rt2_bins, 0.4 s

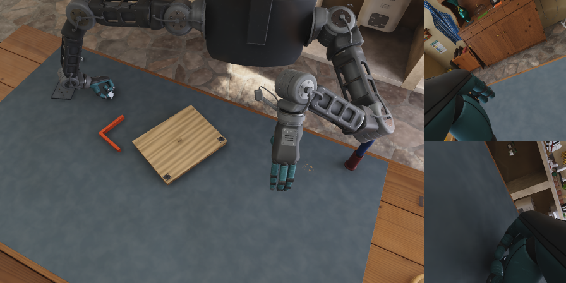R -9 -627 5, 17 46 -87, -93 36 0, 0, tips 17 38 105, 19 56 106, 7 44 66, -10 42 59. L 517 73 415, 0 0 -100, -100 0 0, 96, tips 15 12 123, 21 -106 124, 4 -106 125, -13 -107 122. Base. Camera 944 -47 1172, -54 -6 -84, -11 99 0

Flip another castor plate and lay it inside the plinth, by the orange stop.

0 127 125 130 54 156 123 255 128 129 128 128 127 128 128 128 128 128 128 128 128 128 128 128 128 128 0 128 128 128 128 128 128 128 128 128 128 128 128 128 128 128
